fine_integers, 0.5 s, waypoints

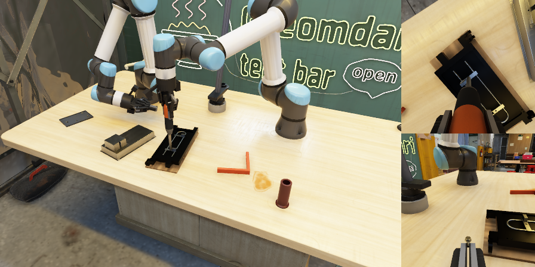R 299 -224 101, -33 91 -24, 94 34 0, 2. L 494 -11 227, 1 0 -100, -50 -87 -1, 35. Camera 1407 564 811, -76 -36 -54, -43 90 0
29915,-22379,10138,-10926,-15569,-8505,171,49359,-1146,22714,-30292,8095,-122,3464

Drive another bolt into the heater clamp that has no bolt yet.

29913,-22392,10122,-10929,-15575,-8498,0,49308,-1061,23824,-30262,8116,-209,2504
